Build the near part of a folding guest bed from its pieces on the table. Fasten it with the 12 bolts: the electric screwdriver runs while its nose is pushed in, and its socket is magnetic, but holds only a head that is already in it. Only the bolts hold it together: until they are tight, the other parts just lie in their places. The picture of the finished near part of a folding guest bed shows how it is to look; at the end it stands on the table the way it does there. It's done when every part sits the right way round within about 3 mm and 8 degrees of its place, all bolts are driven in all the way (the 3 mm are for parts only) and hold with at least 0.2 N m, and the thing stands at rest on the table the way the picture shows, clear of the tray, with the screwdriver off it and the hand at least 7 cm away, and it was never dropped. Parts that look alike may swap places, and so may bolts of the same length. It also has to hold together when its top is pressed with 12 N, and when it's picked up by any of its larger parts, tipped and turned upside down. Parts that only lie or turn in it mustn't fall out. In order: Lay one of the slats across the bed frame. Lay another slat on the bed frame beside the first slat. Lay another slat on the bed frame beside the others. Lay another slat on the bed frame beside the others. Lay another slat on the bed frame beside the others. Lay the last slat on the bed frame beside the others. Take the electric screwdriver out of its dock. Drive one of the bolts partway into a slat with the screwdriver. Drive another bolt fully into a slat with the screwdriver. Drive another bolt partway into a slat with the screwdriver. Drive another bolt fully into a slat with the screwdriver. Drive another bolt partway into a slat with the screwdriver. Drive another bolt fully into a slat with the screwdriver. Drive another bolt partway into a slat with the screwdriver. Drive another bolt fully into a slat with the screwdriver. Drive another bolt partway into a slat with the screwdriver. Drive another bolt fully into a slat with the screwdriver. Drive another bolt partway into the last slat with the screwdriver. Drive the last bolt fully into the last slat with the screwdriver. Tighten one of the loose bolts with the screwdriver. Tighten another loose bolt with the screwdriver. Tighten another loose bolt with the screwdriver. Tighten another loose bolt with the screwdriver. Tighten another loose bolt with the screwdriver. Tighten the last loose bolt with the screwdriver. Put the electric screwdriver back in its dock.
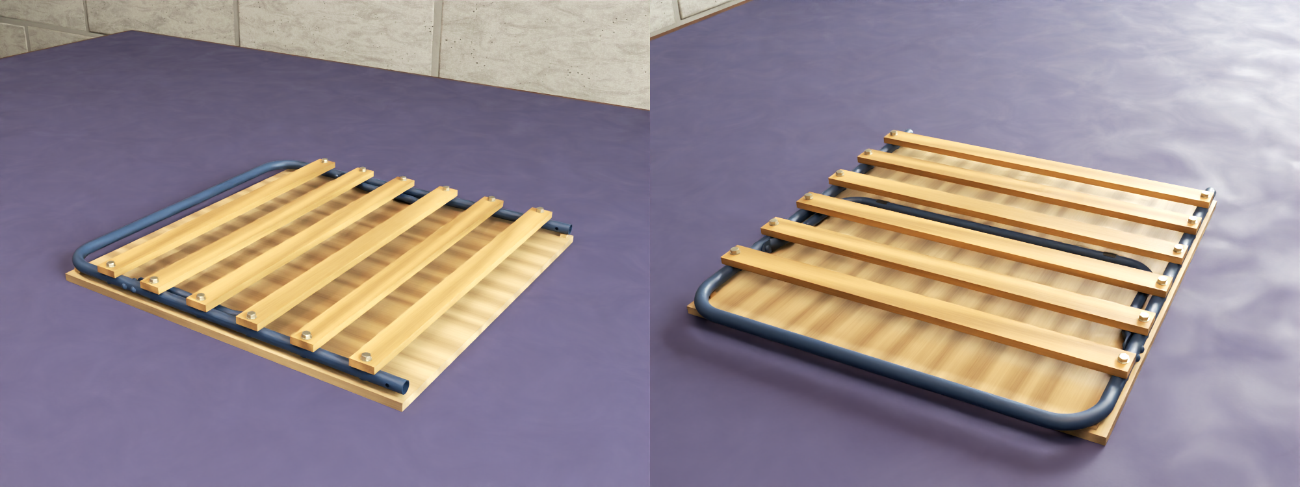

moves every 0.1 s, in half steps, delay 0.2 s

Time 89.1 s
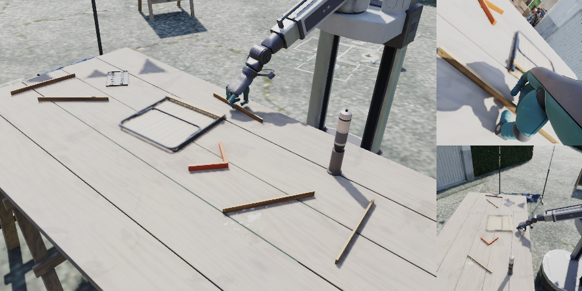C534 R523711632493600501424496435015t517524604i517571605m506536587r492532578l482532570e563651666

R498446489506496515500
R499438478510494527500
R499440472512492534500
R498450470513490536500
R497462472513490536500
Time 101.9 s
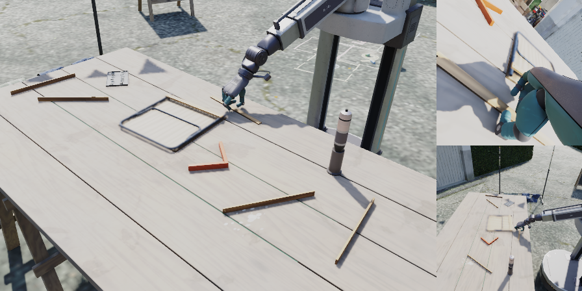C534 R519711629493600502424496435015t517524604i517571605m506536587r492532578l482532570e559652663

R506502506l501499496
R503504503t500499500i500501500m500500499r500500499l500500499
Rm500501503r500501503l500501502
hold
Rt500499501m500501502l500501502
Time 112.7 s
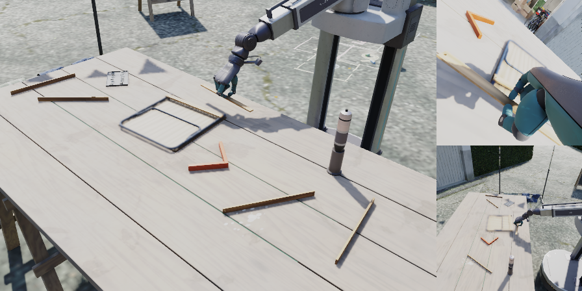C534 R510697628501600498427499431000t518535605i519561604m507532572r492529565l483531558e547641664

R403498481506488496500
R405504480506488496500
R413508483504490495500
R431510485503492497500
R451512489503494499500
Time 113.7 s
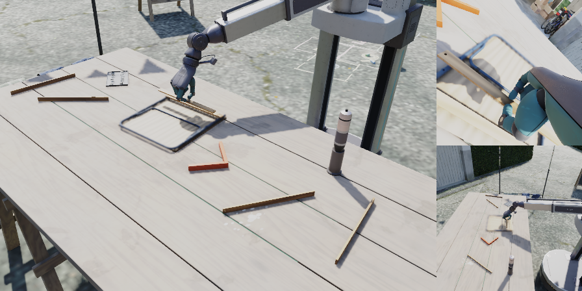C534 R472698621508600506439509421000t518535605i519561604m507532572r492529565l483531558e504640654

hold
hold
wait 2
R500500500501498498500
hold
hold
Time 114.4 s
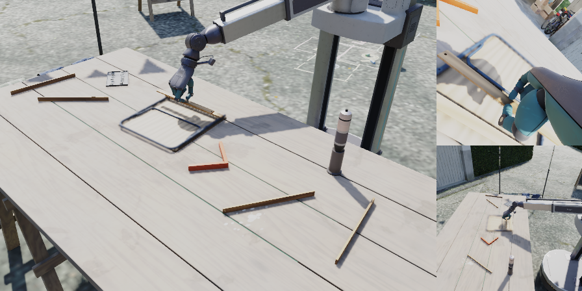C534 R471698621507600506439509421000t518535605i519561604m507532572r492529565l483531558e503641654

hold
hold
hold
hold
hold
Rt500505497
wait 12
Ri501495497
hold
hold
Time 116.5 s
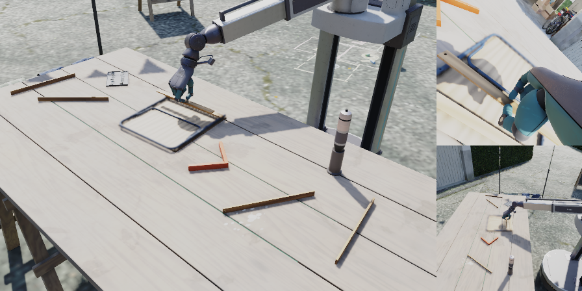C534 R471698621508599506440510420000t518535604i519561604m507532572r492529565l483531558e503641654

R500502500
R502510501
R504520499
R506528500
R504530499502498501500
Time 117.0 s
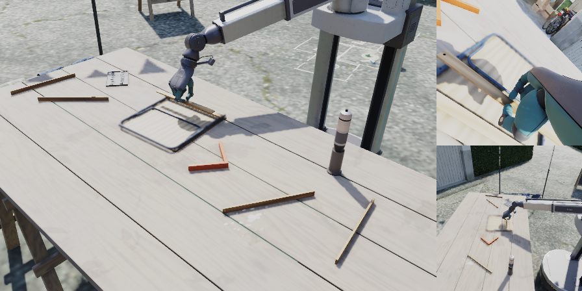C534 R471699621508599506440510420000t518535605i519561604m507532572r492529565l483531558e503641654

R502526501
R500520500
R500514500
R500510500
R500506500
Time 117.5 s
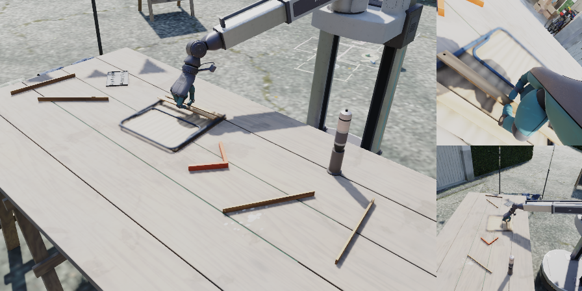C534 R472706621508599507441510420000t518535605i519561604m507532572r492529565l483531558e503647653

hold
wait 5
R499502497
hold
R501504498
hold
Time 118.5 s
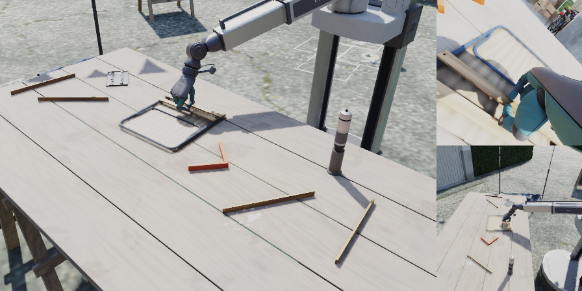C534 R472708621508599507441510420000t518535605i519561604m507532572r492529565l483531558e503649653

R500502500
R500502500
R499504502
hold
R500500500
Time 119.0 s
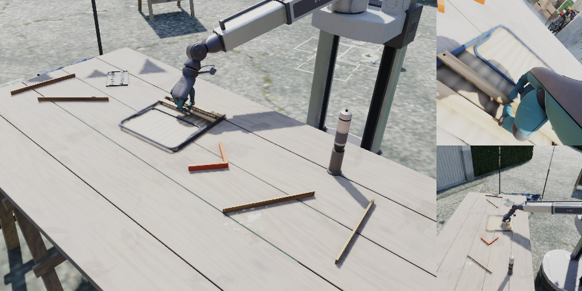C534 R473708621508599507441510420000t518535605i519561604m507532572r492529565l483531558e504649653

hold
hold
hold
Ri501496499
hold
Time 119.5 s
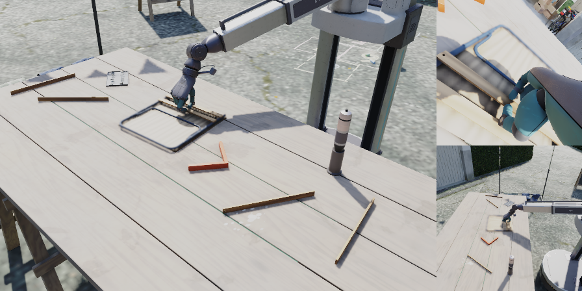C534 R473708621508599507441510420000t518535605i519561603m507532572r492529565l483531558e504649653

hold
R498500499i500496498
hold
hold
hold
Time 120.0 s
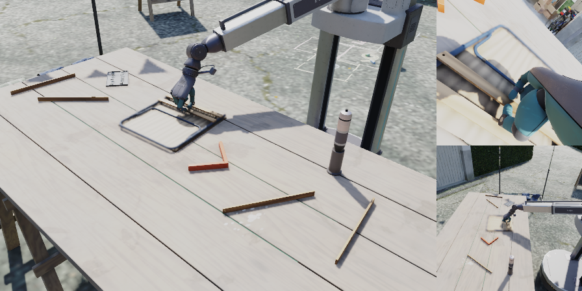C534 R473708621508599507441510420000t518535604i519561604m507532572r492529565l483531558e504649653

R500500500
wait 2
Rt500504498i501496498
Rt500502499i500498499r500500499l500500501
Rt500499500i500501500r500500501l501500500
Rr500500499l501500500
Rt500499500r500500499l501500500
Rt500498500i500502500r500500499l499500500
Rt500495500i499504501m500501507r499501506l499501504
Rt500493500i499506501m500502510r499501507l499500505
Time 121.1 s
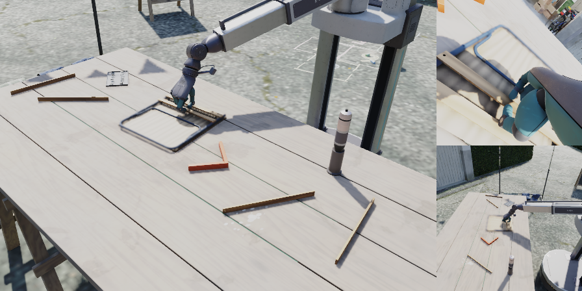C534 R473708621508599507441510420000t518534604i519562604m507532572r492529565l484531558e504649653

Rt500495500m500502510r499502509l499501507
Rm499503508r500501507l499501507
Rr500501505l500501506
Rm500501503l500500505
Rm500501502
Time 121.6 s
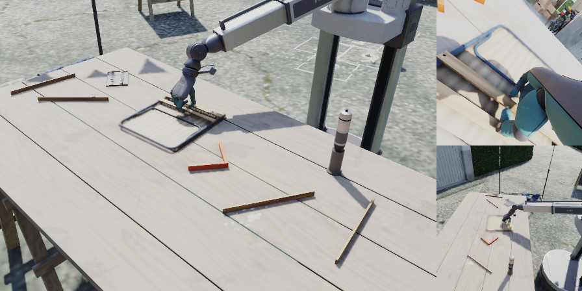C534 R473708621508599507441510420009t518527604i518568605m506535584r491531576l482532566e504649653

Rl500500502
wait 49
R498494499498500499500
R500480500
R506466494t500497500i500502500
R526452479499494502500i499503500
R548448466499488502500t499497500
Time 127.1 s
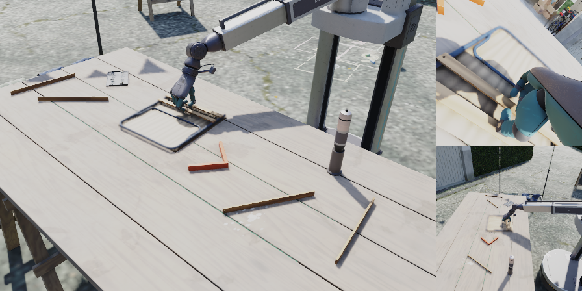C534 R472706621508599506441510420010t518527604i518568605m506536587r491531578l482532570e503648653

R566452455497484501500i500501500
R575460448497482503500
R579466443497482503500
R580472441497482503500
R580478441497482501500
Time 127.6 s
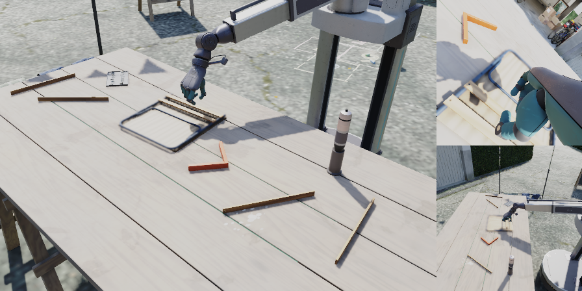C534 R485694611505600505449507414015t517524604i517571605m506537587r491531578l482532570e515638648

R582482441496480501500
R581484443495480502500
R582488441497480503500
R582492441497480503500
R582496441496480501500
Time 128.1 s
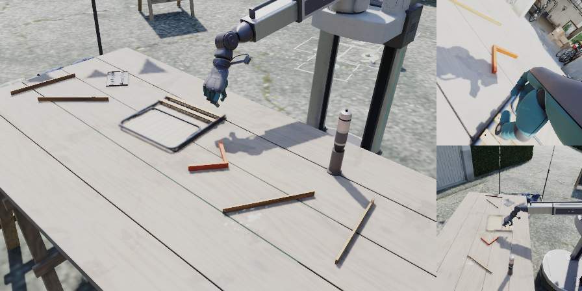C534 R507688596501600503465503406015t517524604i517571605m506537587r491531578l482532570e532633637

R581502443496480501500
R581506443497482503500
R581510443497482503500
R582512441495480502500
R580518441495480502500
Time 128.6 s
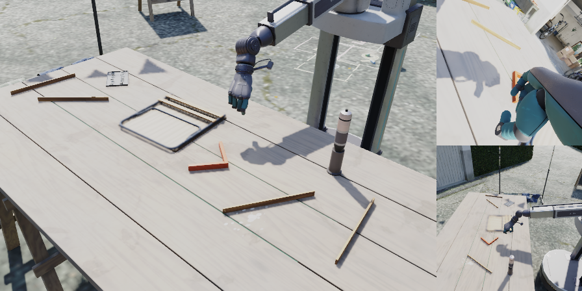C534 R528688580498600500482500402015t517524604i517571605m506537587r491531578l482532570e548633626

R574522445497482501500
R561524458497486501500
R545520467497488501500
R531514477497492501500
R520510484498494499500
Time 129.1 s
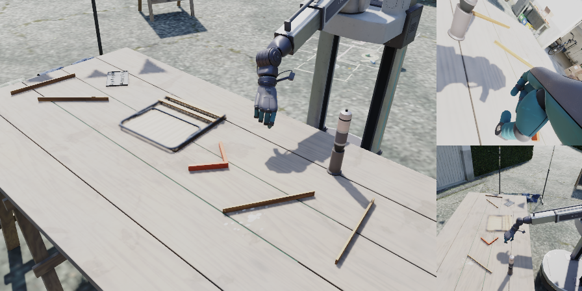C534 R548693566495600497498497400015t517524604i517571605m506537587r491531578l482532570e562638615

R511508491
R506506496
R503502499
hold
hold
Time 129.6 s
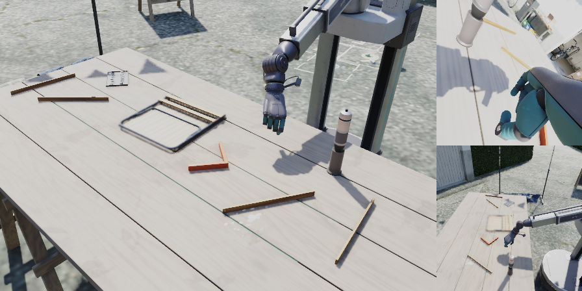C534 R554696562495600496503496400015t517524604i517571605m506537587r491531578l482532570e565640612

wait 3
B505499500
B516497500
B528495500
B539494500
B548492500
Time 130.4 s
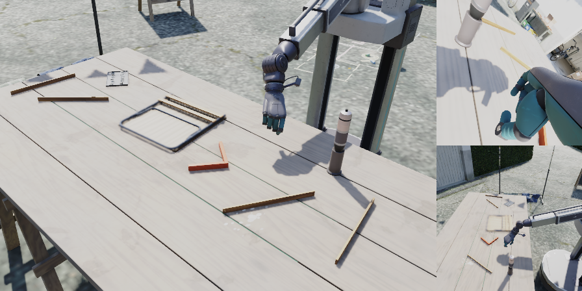C534 R552695561495600496503496400015t517524604i517571605m506537587r491531578l482532570e563641610

B555491500
B559490500
B561490500
B561490500
B558490499
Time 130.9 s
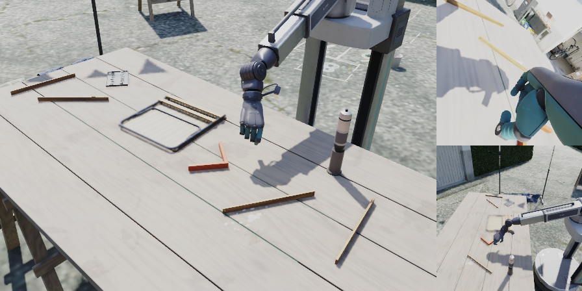C534 R531696544495600496503496400015t517524604i517571605m506537587r491531578l482532570e543641594

B552491499
B544493500
B534494500
B522496500
hold
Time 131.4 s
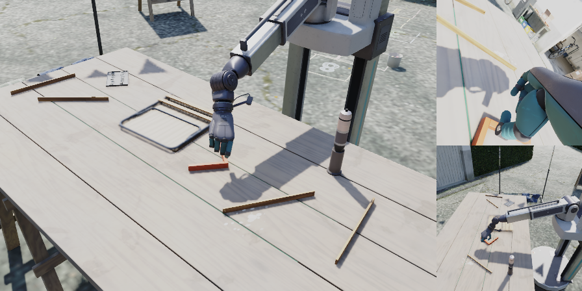C534 R508696527495600496502496400015t517524604i517571605m506537587r491531578l482532570e520640577

R503496503
hold
hold
hold
hold
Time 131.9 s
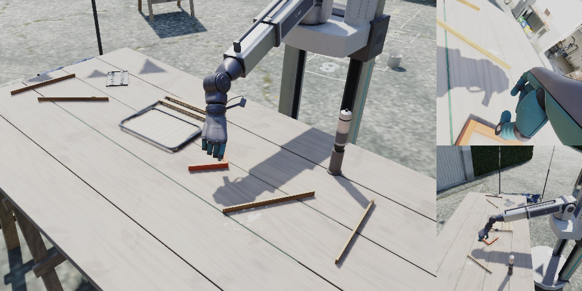C534 R504695524495600496503496400015t517524604i517571605m506537587r491531578l482532570e516641574

hold
hold
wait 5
R503500497
R515500488500498500500
R530498474500494500500
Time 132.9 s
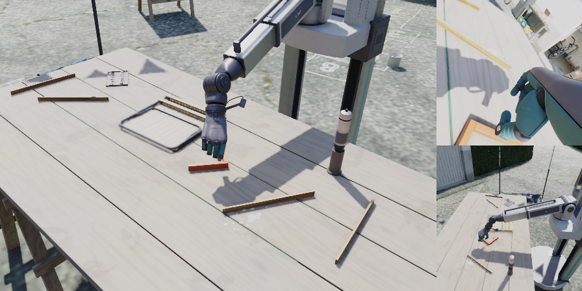C534 R504696524495600496502496400015t517524604i517571605m506537587r491531578l482532570e516641574

R549498458500490500500
R563500448500488500500
R571500442500486500500
R574500439498486499500
R575500437498486499500
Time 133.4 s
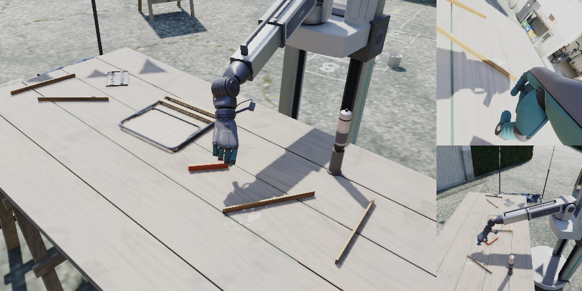C534 R514696515495600496509496400015t517524604i517571605m506537587r491531578l482532570e523641566

R574500439498486499500
R573500441500486500500
R566500444501488498500
R554498455499490497500
R541496468498492499500
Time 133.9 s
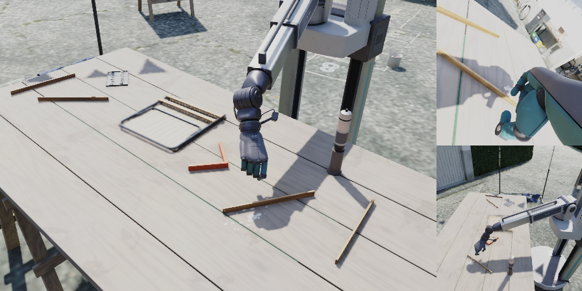C534 R534696499495600495521496402015t517524604i517571605m506537587r491531578l482532570e536641551

R529498478498494499500
R518498485
R510500491
R506500496500498500500
hold
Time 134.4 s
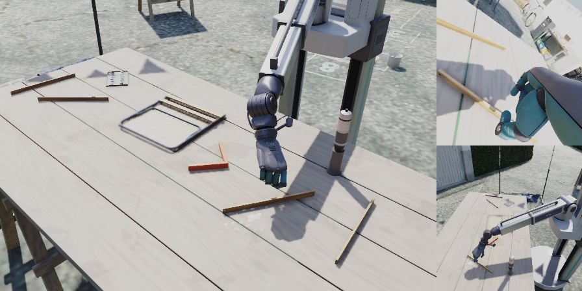C534 R544696491496600495528496404015t517524604i517571605m506537587r491531578l482532570e543641542

R498498499
hold
hold
hold
hold
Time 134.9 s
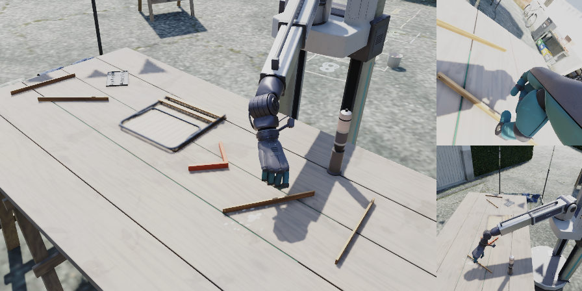C534 R545696490496600495528496404015t517524604i517571605m506537587r491531578l482532570e543641541

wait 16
R497504501
R493520502
R489538501
R487552500
R487556500
R492546499
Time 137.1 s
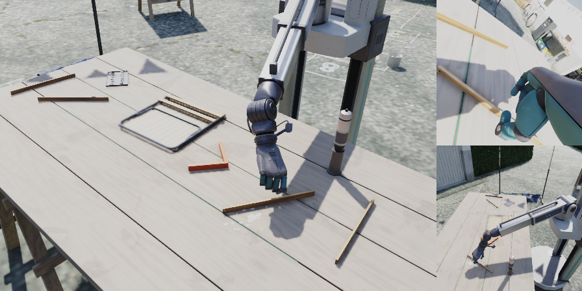C534 R544701490496600495528496404015t517524604i517571605m506537587r491531578l482532570e543645541

R496532501
R497520501
R497512501
hold
hold
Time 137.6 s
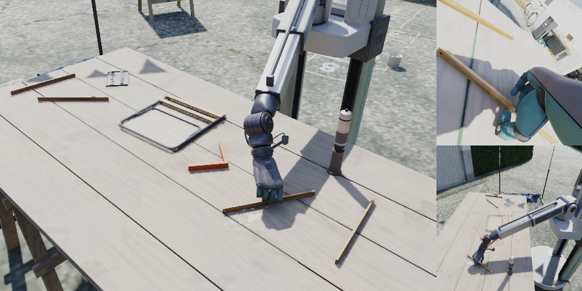C534 R542711490496600495528496404015t517524604i517571605m506537587r491531578l482532570e541654541

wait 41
R497500508
R497498516
R495498521
R493500519
R495500515
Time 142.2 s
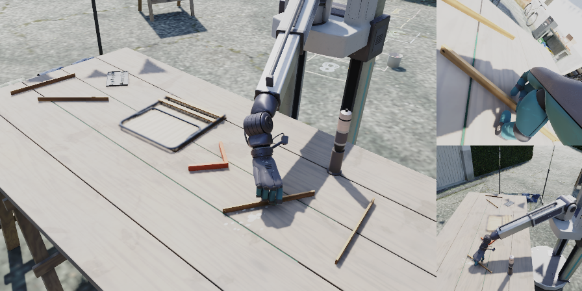C534 R542711491496600494528496404015t517524604i517571605m506537587r491531578l482532570e541655542

R494500513
R495500507
R498500499t501501500i500499500
R500500494
R501500490t500504499i500496499m500499497r500500497l501500498
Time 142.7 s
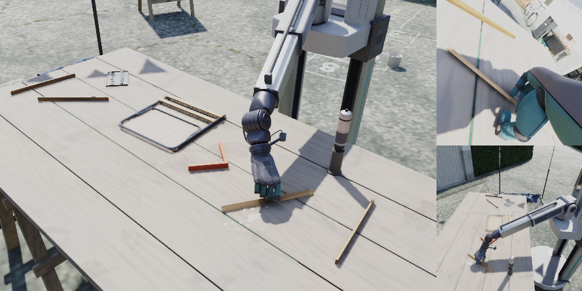C534 R541711495496600494528496404015t517524604i517571605m506537587r491531578l482532570e540655546

R501502490t500505498i501495498m500498496r500499496l502499496
R501502492t499500500i500501500m500499500r500500499l501500500
Rt500499501i500502501m500501502r500500502l500501502
Rm500501503l500501502
Rl500501502
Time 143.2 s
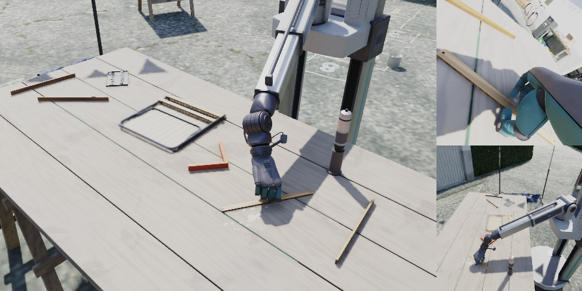C534 R542712493496600495528496404008t517528603i518567604m506535584r491531576l483531567e541655543

hold
hold
Rl500500501
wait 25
R499500502
R499502502
R499504502
R500506500
R500506500
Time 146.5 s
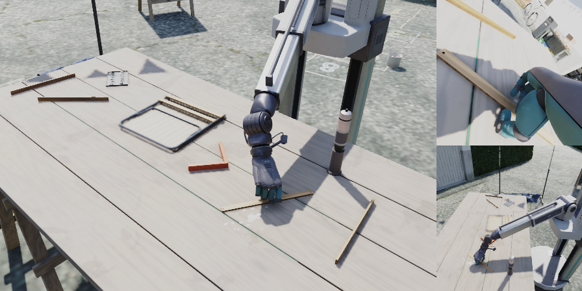C534 R542712493496600494528496404012t517526604i518570605m506536587r491531579l482532570e541655544

R498506499
R497506501
R497506501
R498500499
hold
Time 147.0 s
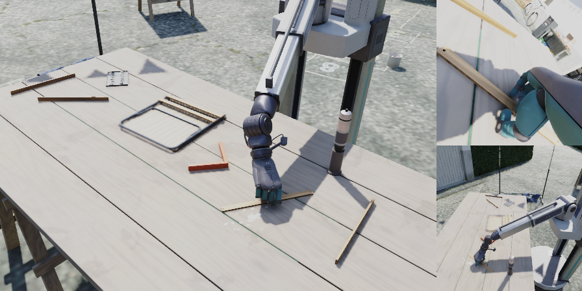C534 R542713493496600494528496404011t517526604i518570605m506536587r491531579l482532570e541657543

Ri499499500
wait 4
R499500502t500501500i500499500
Rt500502499i500498499m500500499r500500499
R497502501t501505498i501495498m500499496r500499496l501499497
Rm500498496l502499496
Rm500498496r500499496
Rt500503500i500498500m500498496r500499496l501499496
Ri500498500m500499496r500499496l501499496
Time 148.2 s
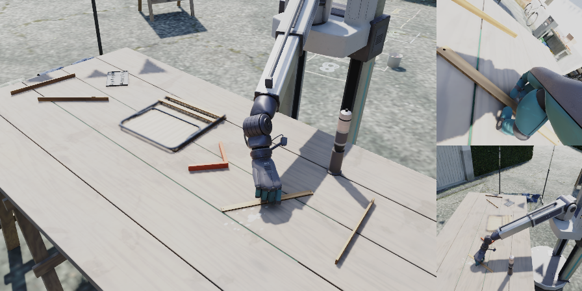C534 R542714493496600494528496404004t518530603i518565603m506534583r492530576l483531567e541657543

Rt500503500i500497500m500499496r500499496l501499496
Rt500503500m500499496r500499496l501500497
Rt500504499i500497499m500499496r500499496l501500497
Ri500497499m500499496r500499496
Rt500504499i500496499m500500496r500500496l500501498
hold
